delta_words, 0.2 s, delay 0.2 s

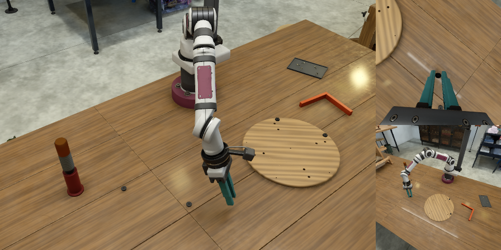R 120 809 614, 30 95 -10, -31 0 -95, 16. Camera 867, 0 67 75, 100 -1 0

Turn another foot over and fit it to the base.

R right 38 up 2 away 29 tipaway 4 ccw 8 tipleft 15 close 3
